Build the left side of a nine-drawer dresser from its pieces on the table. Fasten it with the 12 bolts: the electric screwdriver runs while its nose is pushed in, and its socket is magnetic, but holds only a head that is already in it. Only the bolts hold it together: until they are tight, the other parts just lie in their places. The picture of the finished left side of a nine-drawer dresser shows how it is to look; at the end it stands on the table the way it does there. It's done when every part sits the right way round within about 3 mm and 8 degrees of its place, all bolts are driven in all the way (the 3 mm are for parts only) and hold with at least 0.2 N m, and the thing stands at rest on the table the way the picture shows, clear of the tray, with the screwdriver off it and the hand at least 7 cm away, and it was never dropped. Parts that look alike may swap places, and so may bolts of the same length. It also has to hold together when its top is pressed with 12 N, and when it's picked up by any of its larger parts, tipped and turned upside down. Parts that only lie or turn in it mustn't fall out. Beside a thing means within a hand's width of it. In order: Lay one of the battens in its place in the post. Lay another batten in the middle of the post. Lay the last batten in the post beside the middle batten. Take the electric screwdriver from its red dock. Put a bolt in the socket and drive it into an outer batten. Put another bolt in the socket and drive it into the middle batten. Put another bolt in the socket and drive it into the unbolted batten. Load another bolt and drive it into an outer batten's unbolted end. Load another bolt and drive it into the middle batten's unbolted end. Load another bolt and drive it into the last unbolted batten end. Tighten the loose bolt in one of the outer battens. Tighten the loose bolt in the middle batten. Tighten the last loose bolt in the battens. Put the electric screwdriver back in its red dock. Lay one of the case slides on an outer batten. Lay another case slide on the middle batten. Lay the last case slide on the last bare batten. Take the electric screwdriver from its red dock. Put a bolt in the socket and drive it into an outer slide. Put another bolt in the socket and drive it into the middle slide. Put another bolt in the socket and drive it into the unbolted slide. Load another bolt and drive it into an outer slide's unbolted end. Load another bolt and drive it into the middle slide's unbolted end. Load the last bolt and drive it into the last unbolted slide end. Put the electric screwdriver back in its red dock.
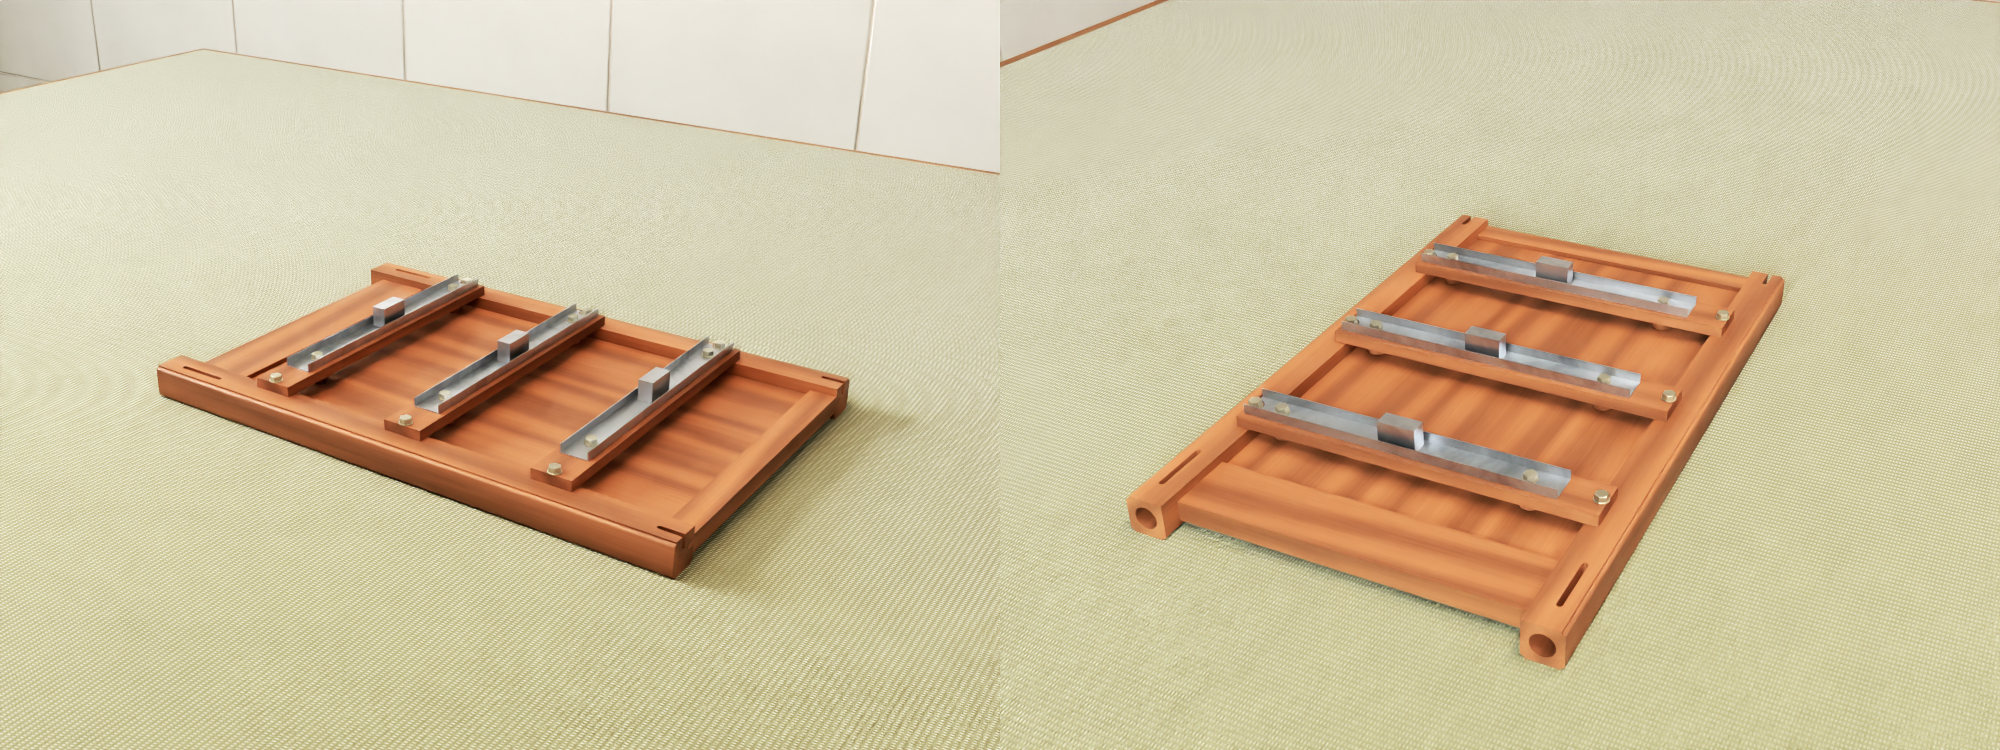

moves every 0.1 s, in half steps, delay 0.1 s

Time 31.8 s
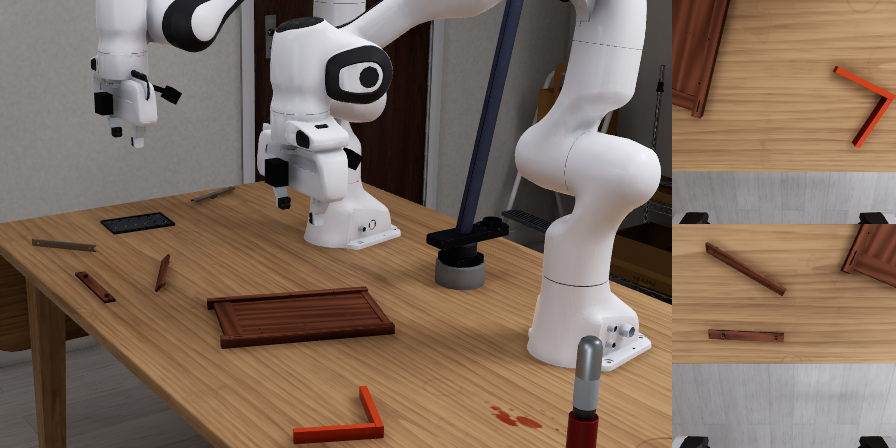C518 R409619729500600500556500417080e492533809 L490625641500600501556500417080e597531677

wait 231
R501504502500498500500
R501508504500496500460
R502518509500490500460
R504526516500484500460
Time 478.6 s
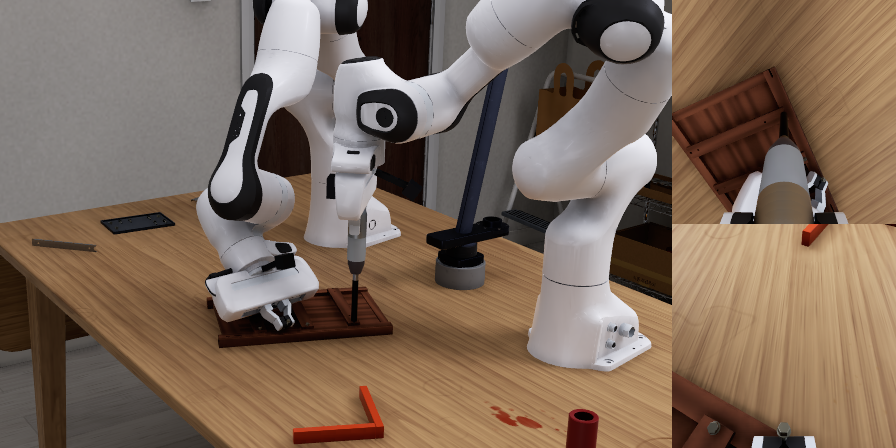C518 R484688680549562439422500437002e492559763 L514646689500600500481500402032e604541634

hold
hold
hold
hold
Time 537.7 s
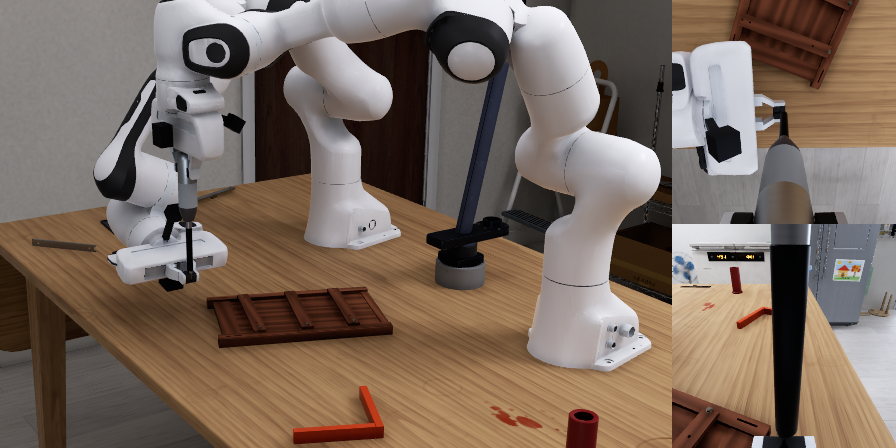C518 R442669685555517418417500444002e468562771 L442622685502600501552500415032e555552652

L500498500500570500500
L501498498501590498500
L500498500501600498500
L500498500500604500500e495516475
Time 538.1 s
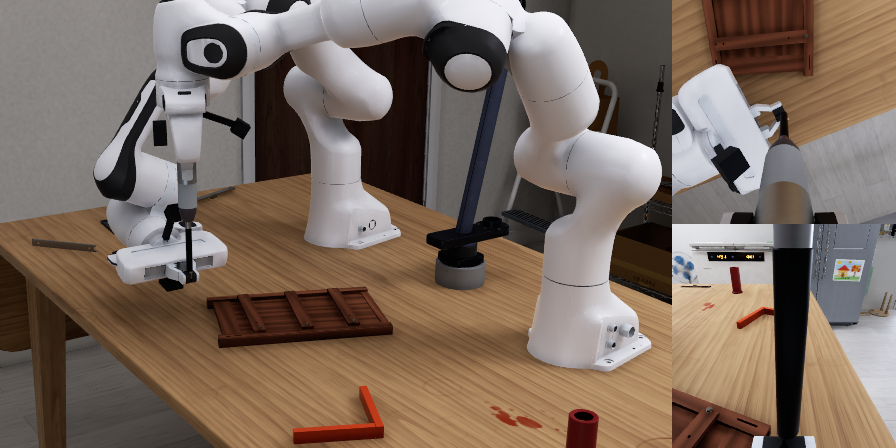C518 R442669685555517418417500444002e468562771 L442622685502600500498500400032e554555648

L501498498500604500500
L501498498500598500500
L499498502500582500500
L500498500500558500500
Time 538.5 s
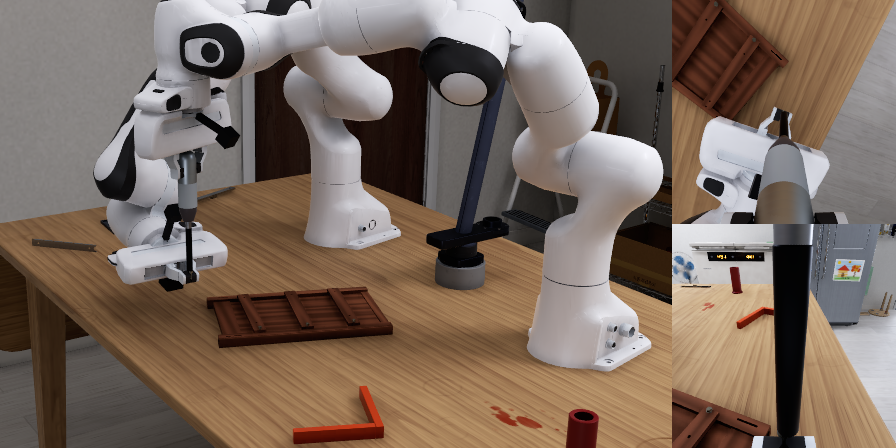C518 R442669685555517418417500444002e468562771 L442622685501600499430500429032e553558643

L500498500502528501500
hold
hold
hold
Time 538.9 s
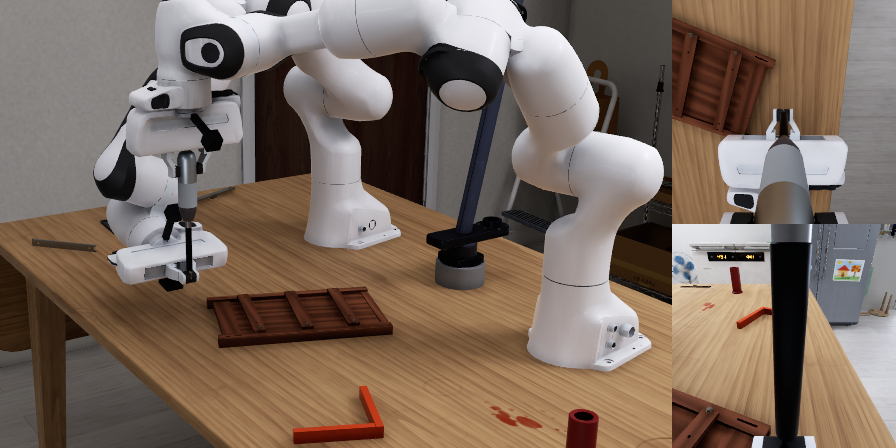C518 R442669685555517418417500444002e467562771 L442622685500600500417500444032e554558642

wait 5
L500498500498502499500
Le497506495
L500498500500500500500
hold
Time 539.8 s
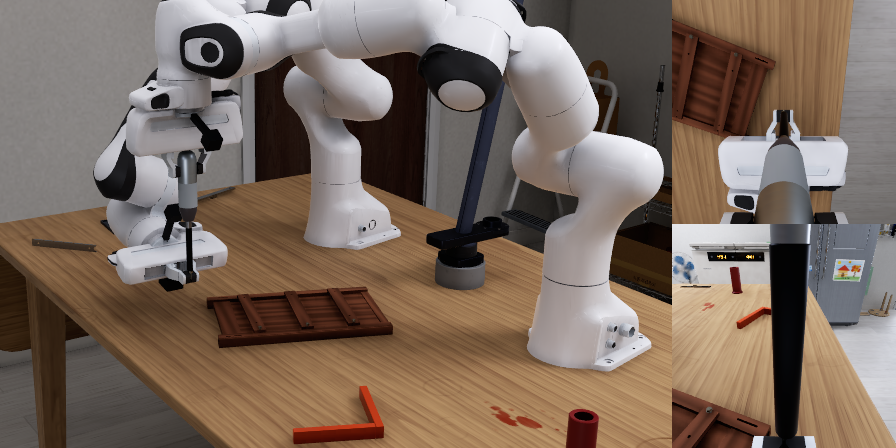C518 R442669685555517418417500444002e468562771 L442622685501600499417500444032e553559642

hold
hold
L500496500
hold
L500492500
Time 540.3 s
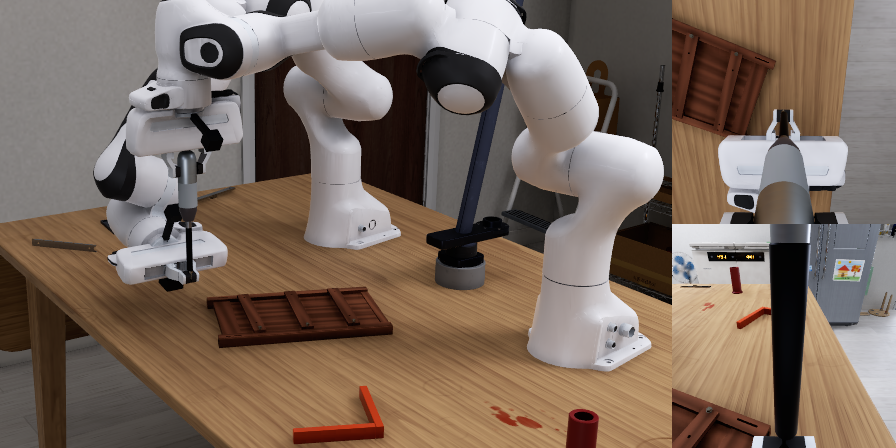C518 R442669685555517418417500444002e468562771 L442622685501600499417500444032e553559642

L500486500
L500482500
L500480500
L500484500
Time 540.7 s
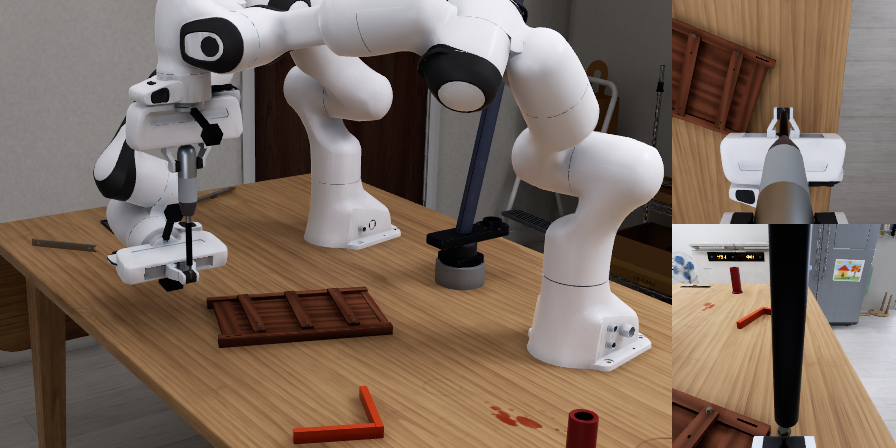C518 R442669685555517418417500444002e467562771 L442619685501600499417500444032e554558642

L500486500
L500492500
hold
hold
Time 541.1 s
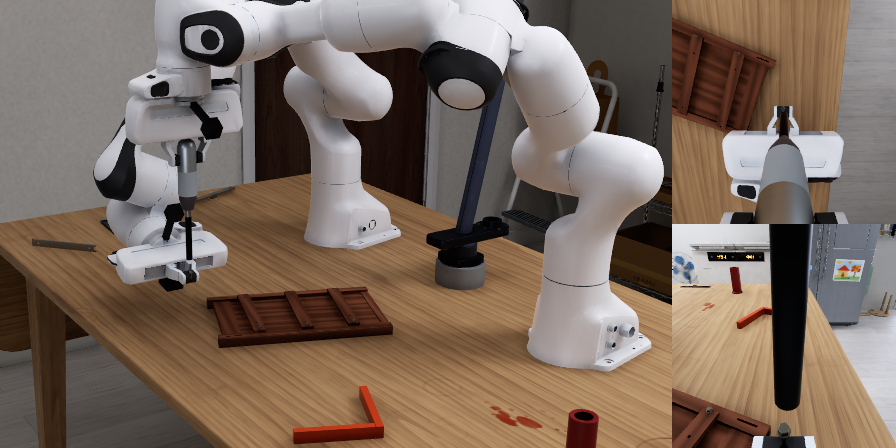C518 R442669685555517418417500444002e467562771 L442617685501600499417500444032e554558643

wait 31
L500502500
L502508501
L502514501
L502516501
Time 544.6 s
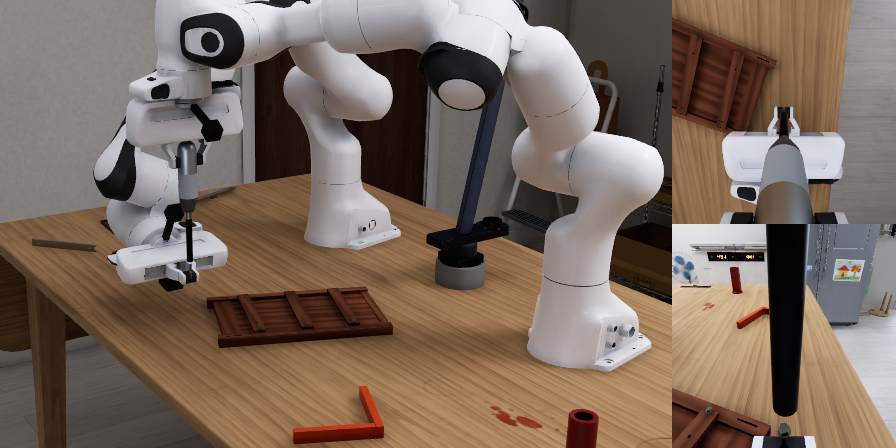C518 R442669685555517418417500444002e467562771 L442619685501600499417500444032e554558642

L502514499
L501510498
L499506498
L500504500
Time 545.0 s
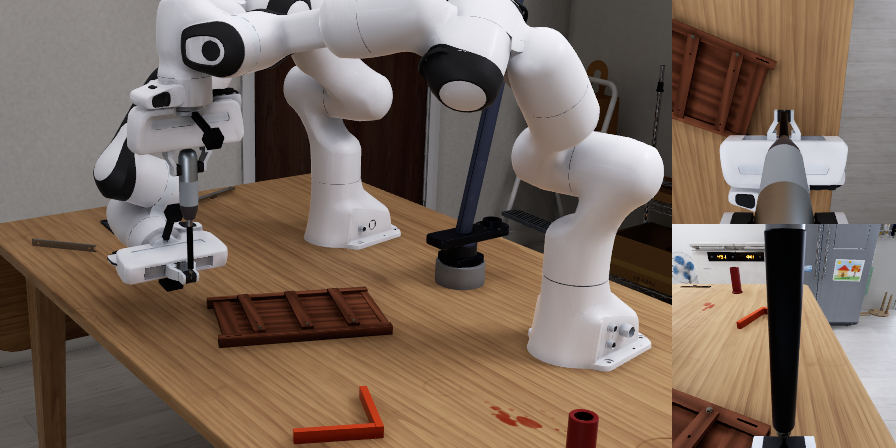C518 R442669685555517418417500444002e467562771 L442622685501600499417500444032e554559642

L499502502
L499502502500498500500
L500502500500484500500
L500500500500464500500
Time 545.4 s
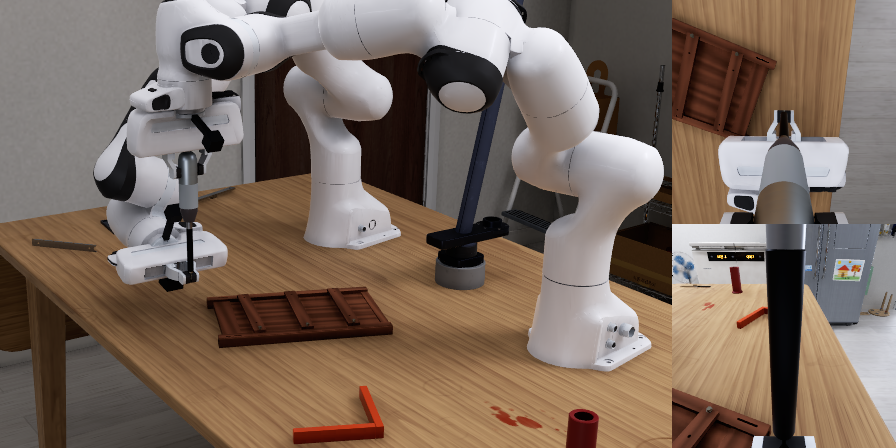C518 R442669685555517418417500444002e467562771 L442622685501600499420500440032e554559642

L500498500500436500500
L500498500500414500500e504488516
L500498500500402500500
L500500500500398500500
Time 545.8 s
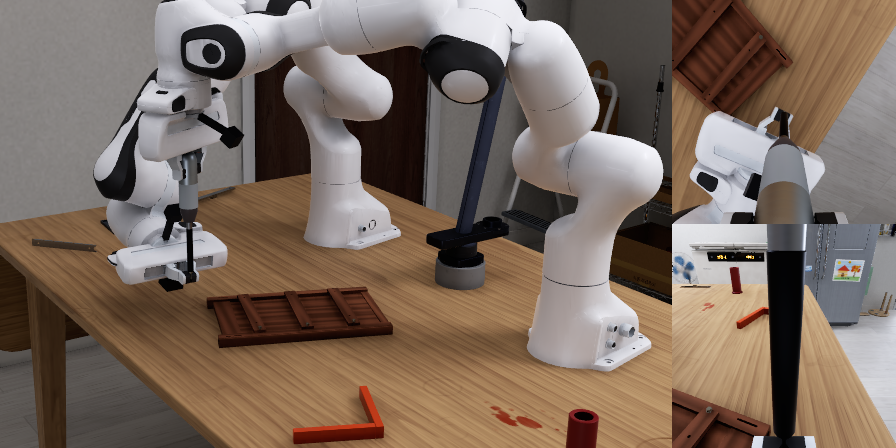C518 R442669685555517418417500444002e467562771 L442623685502600500468501405032e554556646

L499498502500396500500
L500498500500398500500e504488520
L500498500500414500500
L500498500500434500500
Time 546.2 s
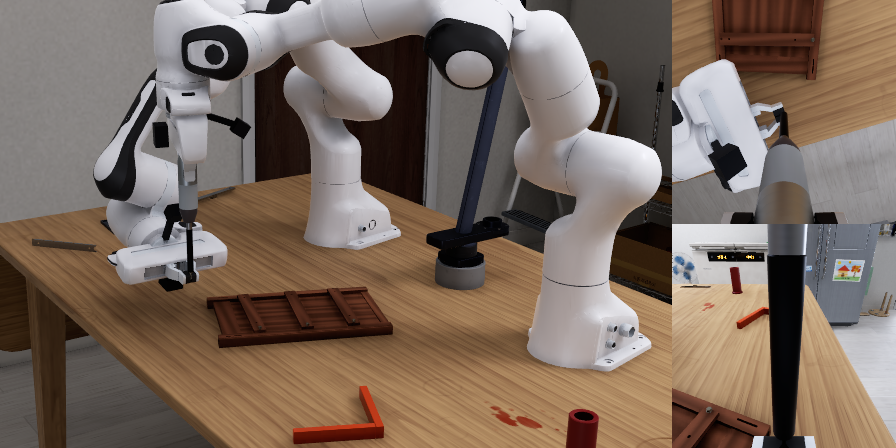C518 R442669685555517418417500444001e467562771 L442623685502600501541500409032e555553650

L502498501498464499500
hold
L501498498500498500500
hold
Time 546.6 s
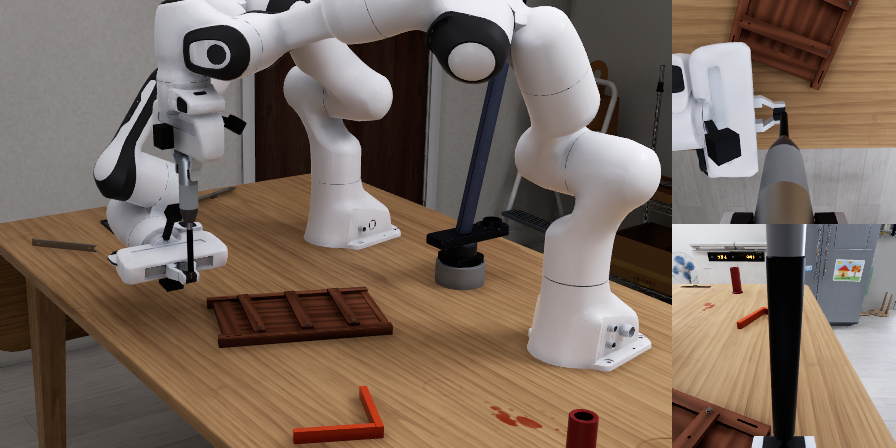C518 R442669685555517418417500444002e468562771 L442623685501600501555500417032e556552651

hold
hold
L500498500
hold
L500498500498498499500
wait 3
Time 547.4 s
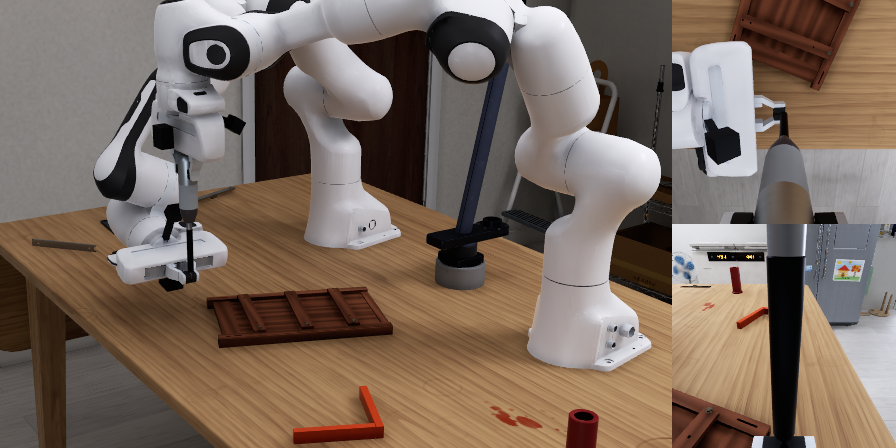C518 R442669685555517418417500444002e468562771 L442623685502600501556500417032e556552652

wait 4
L500496500
L502494501
hold
hold
hold
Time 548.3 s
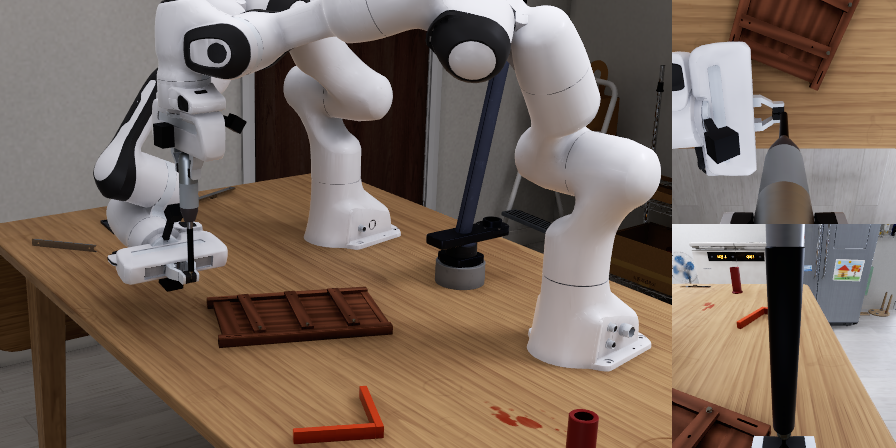C518 R442669685555517418417500444002e467562771 L442622685502600500556499417032e556552652

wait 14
L498500499
L498502499502508501500
L500502500502524501500
L500502500500548500500e496510484
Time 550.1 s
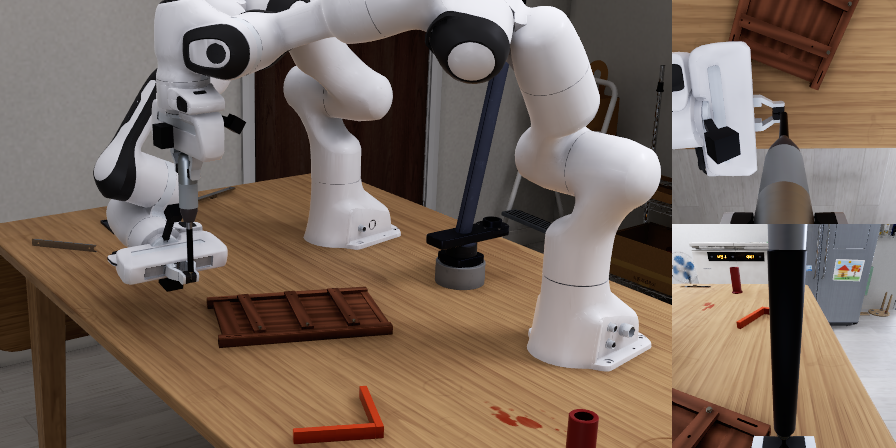C518 R442669685555517418417500444002e467562771 L442622685502600501552500415032e556552651

L500500500500572500500
L501500498500590500500
L501500498500600500500
L500500500500606500500e493518475
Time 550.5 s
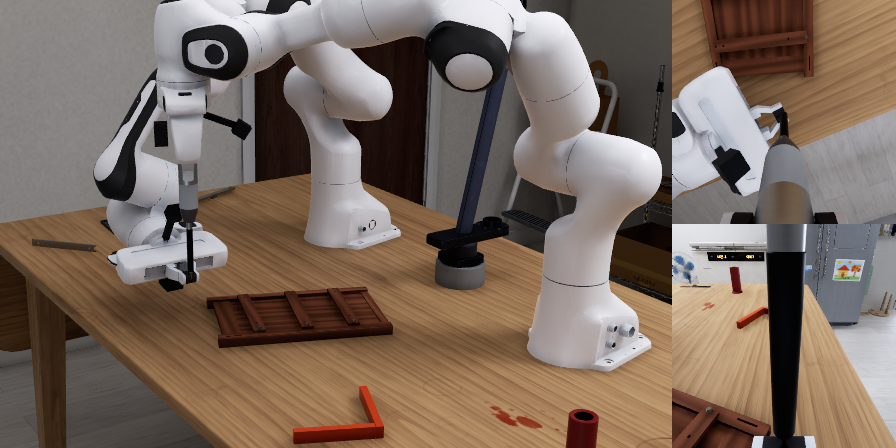C518 R442669685555517418417500444001e468562771 L442623685501600500496500400032e555555647

L500500500500608500500
L500500500500598500500
L499500502500580500500
L500500500500554500500
